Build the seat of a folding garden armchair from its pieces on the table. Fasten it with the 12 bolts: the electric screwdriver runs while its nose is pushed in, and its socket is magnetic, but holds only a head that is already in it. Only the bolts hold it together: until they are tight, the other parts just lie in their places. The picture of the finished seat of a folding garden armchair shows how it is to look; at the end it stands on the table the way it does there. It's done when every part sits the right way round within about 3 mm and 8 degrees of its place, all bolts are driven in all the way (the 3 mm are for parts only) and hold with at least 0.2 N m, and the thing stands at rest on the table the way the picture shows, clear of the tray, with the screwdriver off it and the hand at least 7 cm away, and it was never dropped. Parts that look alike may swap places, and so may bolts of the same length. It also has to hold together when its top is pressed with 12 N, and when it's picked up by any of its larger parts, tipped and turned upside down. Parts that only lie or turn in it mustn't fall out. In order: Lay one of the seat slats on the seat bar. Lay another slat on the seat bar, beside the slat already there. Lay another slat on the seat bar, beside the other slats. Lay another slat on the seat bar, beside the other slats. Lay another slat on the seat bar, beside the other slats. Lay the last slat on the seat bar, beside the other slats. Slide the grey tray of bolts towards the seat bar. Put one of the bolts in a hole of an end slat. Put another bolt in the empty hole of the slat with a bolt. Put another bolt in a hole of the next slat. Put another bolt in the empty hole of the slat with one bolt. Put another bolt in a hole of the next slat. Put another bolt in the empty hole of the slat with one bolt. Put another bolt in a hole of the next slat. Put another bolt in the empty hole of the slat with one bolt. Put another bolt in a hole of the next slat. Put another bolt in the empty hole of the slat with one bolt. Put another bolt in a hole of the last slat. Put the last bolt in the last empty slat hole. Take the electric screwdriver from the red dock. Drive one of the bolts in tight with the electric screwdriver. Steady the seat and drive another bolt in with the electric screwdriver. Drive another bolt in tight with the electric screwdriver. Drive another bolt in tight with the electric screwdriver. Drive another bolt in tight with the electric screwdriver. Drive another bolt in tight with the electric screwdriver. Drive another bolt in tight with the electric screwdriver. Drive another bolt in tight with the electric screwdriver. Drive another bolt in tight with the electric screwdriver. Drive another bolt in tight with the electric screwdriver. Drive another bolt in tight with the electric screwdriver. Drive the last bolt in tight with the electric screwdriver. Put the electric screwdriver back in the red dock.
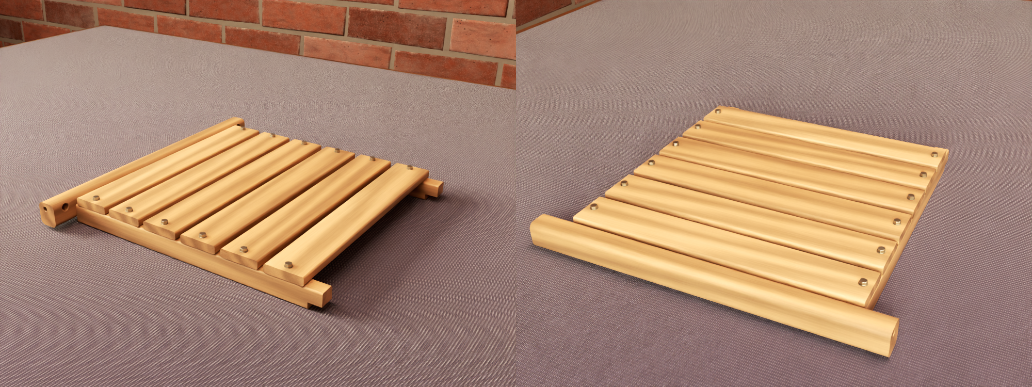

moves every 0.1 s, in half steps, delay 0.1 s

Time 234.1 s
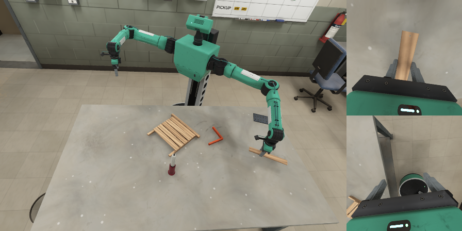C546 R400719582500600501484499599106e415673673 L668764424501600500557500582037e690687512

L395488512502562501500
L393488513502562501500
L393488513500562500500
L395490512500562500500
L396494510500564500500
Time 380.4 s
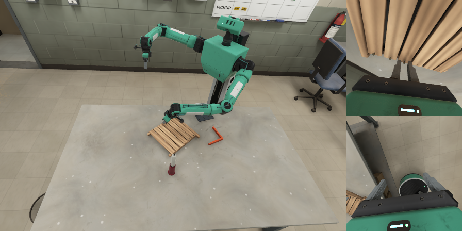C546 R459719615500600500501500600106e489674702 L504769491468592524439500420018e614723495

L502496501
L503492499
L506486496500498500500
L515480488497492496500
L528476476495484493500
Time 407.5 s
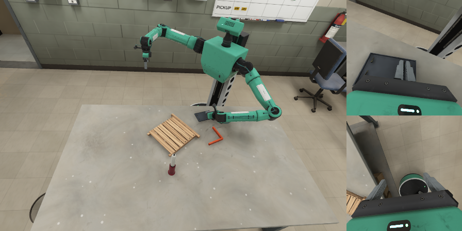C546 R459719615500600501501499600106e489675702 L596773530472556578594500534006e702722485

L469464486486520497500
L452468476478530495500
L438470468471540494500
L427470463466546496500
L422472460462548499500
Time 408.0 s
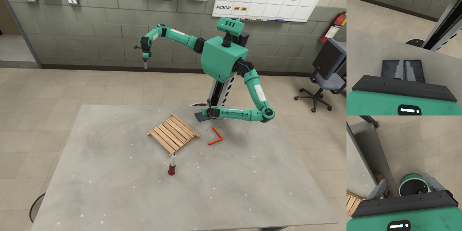C546 R459719615500600501501499600106e489675702 L584764524495570571600500507006e676723479

L419478461463548502500e357472490
L419484461463548506500
L416490457463550510500
L411496455464550513500
L409502454464550518500
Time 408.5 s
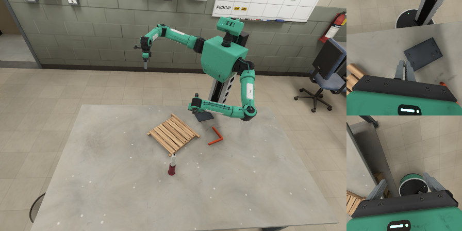C546 R459719615500600501501499600106e489675702 L559760511517591537591499458006e641715479

L408506451465550520500
L407504453468550524500
L405502454470552528500e434470520
L402502455474552529500
L401502456475550532500
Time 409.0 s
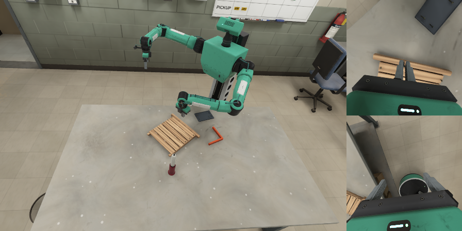C546 R459719615500600500501500600106e489675702 L535760499508599506566499425006e622708484

L399502460478550534500
L400500463482552536500
L401500461485552537500e474502516
L407506462488548537500
L421512471493540532500
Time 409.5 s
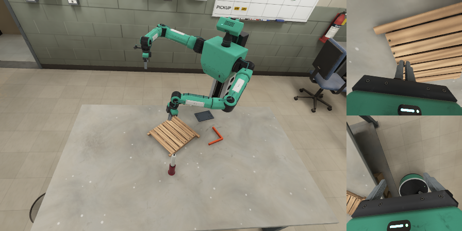C546 R459719615500600500501500600106e489675702 L505761488474596493521498402006e613708489

L441518479496530525500
L464522486498520517500
L484522492499510511500
L495518497
L500510500
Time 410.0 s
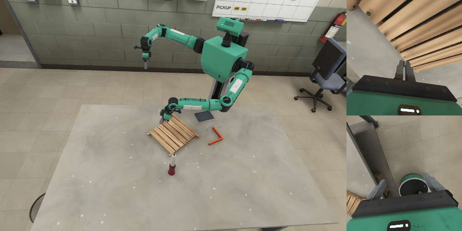C546 R459719615500600500501500600106e489675702 L496766485461592496505498400006e611712492

hold
L503500499
hold
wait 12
L504498502
L508500502
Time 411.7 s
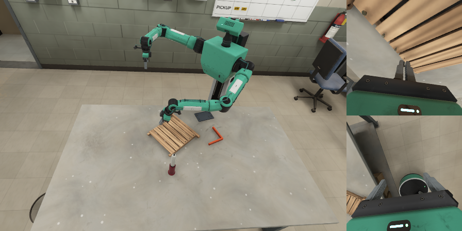C546 R459719615500600500501500600106e489675702 L495767485461592496505498400006e610713492

L511502501
L511504501
L506506501
L504506502
L502506501
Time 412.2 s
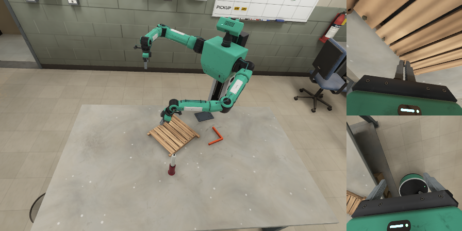C546 R459719615500600500501500600106e489675702 L497768485461592496505498400006e612714492

hold
L503502499
L502500501
L500500500
hold
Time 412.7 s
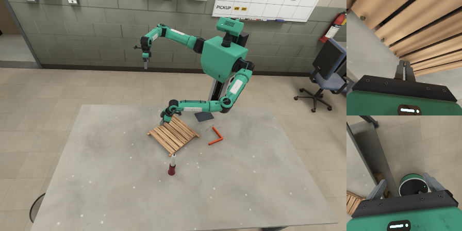C546 R459719615500600500501500600106e489675702 L496770485461592496505498400006e611714492

hold
L502500501
L500500500
L500500500
L502500501
L504502500
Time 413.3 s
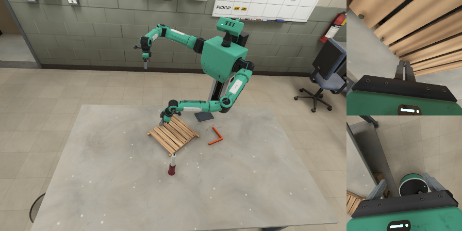C546 R458719615500600500501500600106e489675702 L496770485461592496505498400006e611715493

L504504500
L504502500
hold
L504498500
hold
L504498502500500500514
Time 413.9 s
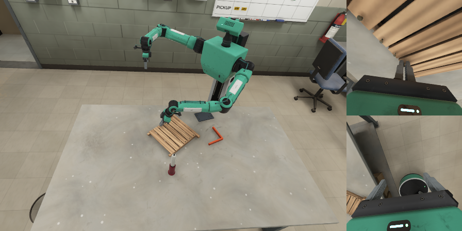C546 R459719615500600500501500600106e489675702 L496771485461592496505498400006e611715492

L504498502500500500512
hold
hold
L503496499
L503490499
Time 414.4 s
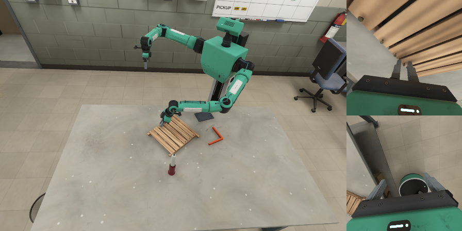C546 R459719615500600500501500600106e489675702 L496771485461592496505498400018e611715492

L502486501
L502486501
L502490501
hold
hold
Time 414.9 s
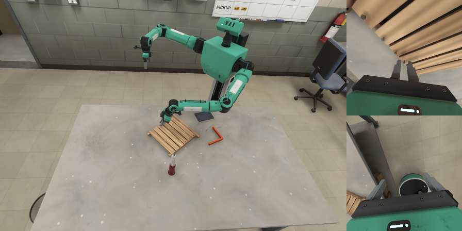C546 R459719615500600500501500600106e489675702 L496769485461592496505498400018e611714492

L504498500
hold
hold
hold
hold
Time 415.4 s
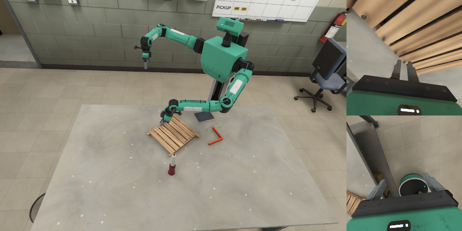C546 R459719615500600500501500600106e489675702 L496769485461592496505498400018e611714492

hold
hold
hold
hold
hold
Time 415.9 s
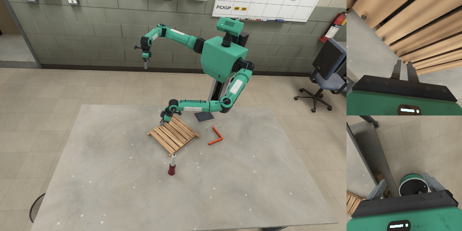C546 R459719615500600500501500600106e489675702 L496769485461592496505498400018e611714492

hold
hold
hold
hold
hold
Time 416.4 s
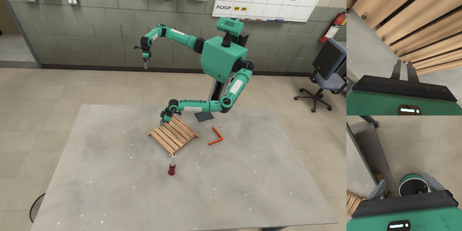C546 R459719615500600500501500600106e489675702 L496769485461592496505498400018e611714492

hold
hold
hold
hold
hold
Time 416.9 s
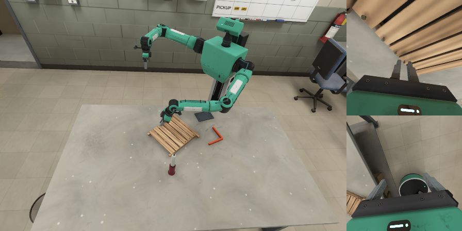C546 R459719615500600500501500600106e489675702 L496769485461592496505498400018e611714492

hold
hold
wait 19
L502494501
L502488501
L509482509501504498500
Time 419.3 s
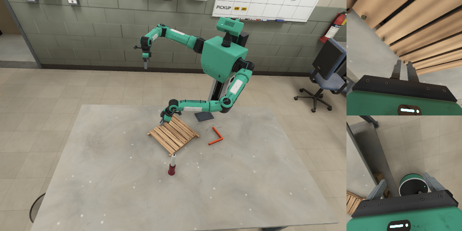C546 R459719615500600500501500600106e489675702 L496768485461592496505498400018e611714492

L519478521505512496500
L531476540508520488500
L545480561512530481500
L555484577512540477500
L562486585514546473482e492490503
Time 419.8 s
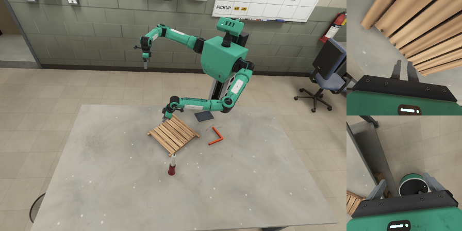C546 R459719615500600500501500600106e489675702 L504763495471595509487505401018e613712490

L570486587514548469500
L575486587511548465500
L582490582507546463500
L592492576506546462500e485492508
L600494564504548462500
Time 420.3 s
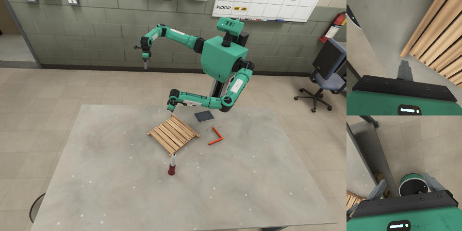C546 R458719615500600500501500600106e489675702 L523761518507597522451523416000e611710491

L605492553499548462500e487476503
L605492549496546460500e485448499
L606494547491544460500e479428501
L607496545488544462500e474422507
L607494541485542463500e469416516
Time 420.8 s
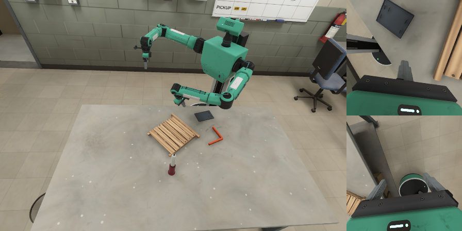C546 R458719615500600500501500600106e489676702 L550760532548588507432542440000e608696491

L605500531481538466500e464416527
Re498500495 L605506522480536469500e460414534
L608514512478536473500e466438532
L609516502477534475500
L608514494475532478500e483494516
